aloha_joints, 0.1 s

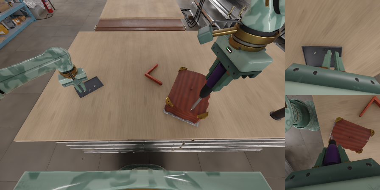R joints 115 54 -85 129 149 -121 22, 379 -210 286, 0 -1 -100, 100 10 0, 34. L joints 73 51 -75 87 104 -100 -88, 532 333 46, 0 1 -100, -46 89 0, 12. Torso joints 273. Base. Head 0 56. Camera 164 0 535, 56 0 -83, 0 -100 0
[1.277, 0.897, -1.307, 1.513, 1.816, -1.738, -1.530, 0.11, 2.015, 0.944, -1.488, 2.244, 2.603, -2.116, 0.386, 0.31, 0.273, 0.000, 0.000, 0.000, 0.001, 0.978]

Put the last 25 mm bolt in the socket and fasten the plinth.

[1.276, 0.898, -1.307, 1.513, 1.816, -1.738, -1.530, 0.11, 2.010, 0.945, -1.488, 2.247, 2.598, -2.114, 0.386, 0.22, 0.273, 0.000, 0.000, 0.000, 0.003, 0.976]
